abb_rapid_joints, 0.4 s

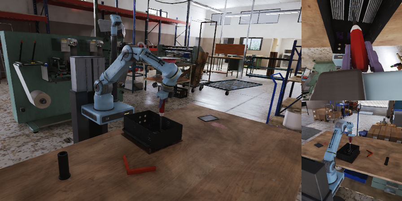R joints -4 44 0 67 -31 97 -40, 645 31 232, -20 -5 -98, 25 -97 0, 27. Torso joints 481. Base. Camera 1338 -778 559, -67 69 -28, 70 71 4
MoveAbsJ [-3.8,43.7,-0.2,67.1,-31.5,97.1,-40.1], vmax, fine, tool0;
g_MoveTo 26.7;
Set_torso [481.5];
Set_base [0.0,0.0,0.0];

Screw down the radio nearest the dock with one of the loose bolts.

MoveAbsJ [-3.8,44.4,0.1,69.8,-29.8,92.7,-37.8], vmax, fine, tool0;
g_MoveTo 0.3;
Set_base [0.0,-0.1,0.0];
